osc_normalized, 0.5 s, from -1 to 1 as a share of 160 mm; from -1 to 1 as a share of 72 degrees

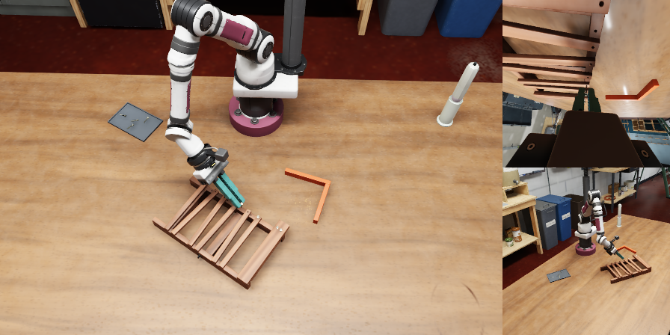R 347 -29 71, 36 57 -74, -85 53 0, 6. Camera 903 62 1084, -55 -5 -84, -6 100 -3

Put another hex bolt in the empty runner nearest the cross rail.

[0.050, 0.087, -0.010, 0.000, 0.000, 0.000, 0.88]
